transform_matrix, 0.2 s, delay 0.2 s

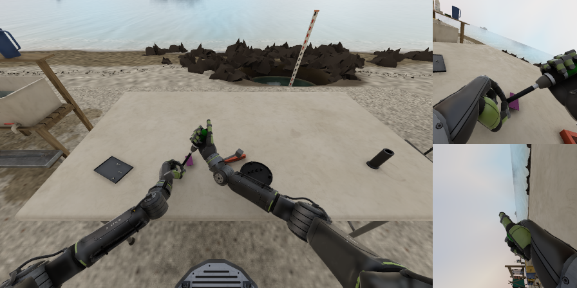R 568 97 207, 17 70 70, 97 0 -24, 0, tips 65 95 80, 22 45 80, 5 35 69, -11 33 67, -29 47 75. L 508 147 39, 64 -56 -52, -71 -69 -14, 0, tips 17 -41 105, 19 -53 107, 7 -45 63, -10 -43 56, -22 -42 51. Base. Head 0 45. Camera 104 1 585, 71 0 -71, 0 -100 0
right matrix: 0.168 0.971 0.168 0.568 -0.717 0.004 0.697 0.097 0.677 -0.238 0.697 0.207; gripper: 0.000; thumb: 0.065 0.095 0.080; index: 0.022 0.045 0.080; middle: 0.005 0.035 0.069; ring: -0.011 0.033 0.067; little: -0.029 0.047 0.075
left matrix: 0.281 -0.713 0.642 0.508 -0.460 -0.687 -0.562 0.147 0.842 -0.137 -0.521 0.039; gripper: 0.000; thumb: 0.017 -0.041 0.105; index: 0.019 -0.053 0.107; middle: 0.007 -0.045 0.063; ring: -0.010 -0.043 0.056; little: -0.022 -0.042 0.051
base: 0.000 0.000 0.000
head: 0.001 0.786

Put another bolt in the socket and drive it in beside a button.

right matrix: 0.180 0.968 0.176 0.565 -0.723 0.009 0.691 0.101 0.667 -0.251 0.701 0.202; thumb: 0.064 0.096 0.080; index: 0.022 0.046 0.080; middle: 0.005 0.036 0.068; ring: -0.011 0.033 0.065
left matrix: 0.278 -0.714 0.642 0.509 -0.460 -0.686 -0.564 0.145 0.843 -0.139 -0.519 0.041; thumb: 0.019 -0.045 0.103; index: 0.020 -0.048 0.104; little: -0.021 -0.042 0.051
